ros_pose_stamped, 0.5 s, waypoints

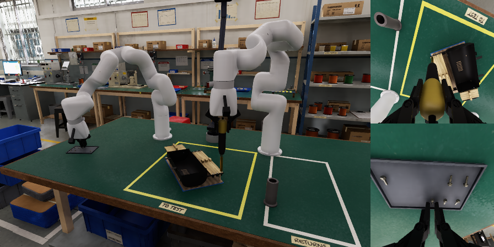R 378 -685 34, -24 -9 -97, 35 -94 0, 8. L 451 154 250, 0 1 -100, 34 -94 -1, 35. Camera 1280 342 530, -88 -37 -30, -38 92 -2
right_pose: {position: {x: 0.3785, y: -0.6854, z: 0.0337}, orientation: {x: 0.975, y: 0.178, z: -0.129, w: 0.022}}
right_gripper: {position: 0.0080}
left_pose: {position: {x: 0.4512, y: 0.1535, z: 0.2502}, orientation: {x: -0.985, y: -0.175, z: -0.001, w: 0.004}}
left_gripper: {position: 0.0346}

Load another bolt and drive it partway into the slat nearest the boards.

right_pose: {position: {x: 0.3785, y: -0.6855, z: 0.0310}, orientation: {x: 0.975, y: 0.178, z: -0.129, w: 0.022}}
right_gripper: {position: 0.0090}
left_pose: {position: {x: 0.4513, y: 0.1543, z: 0.2494}, orientation: {x: -0.984, y: -0.176, z: -0.002, w: 0.001}}
left_gripper: {position: 0.0000}
